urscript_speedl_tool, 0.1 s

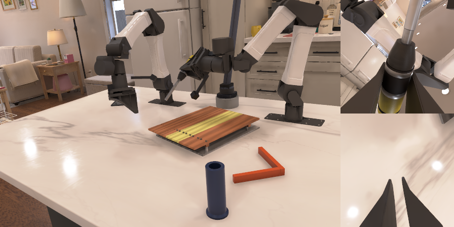R -166 339 1067, 7 95 -31, 29 -32 -90, 14. L 35 217 1133, -60 1 80, -52 -76 -38, 31. Camera 411, -3 32 95, 100 10 0

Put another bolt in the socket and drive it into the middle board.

speedl(in_tool([-0.096, -0.212, -0.042, 0.15, -0.21, 0.52]), a=5) # right
rq_move(208) # right
speedl(in_tool([0.033, -0.060, 0.195, 0.23, -0.19, 0.68]), a=5) # left
rq_move(165) # left
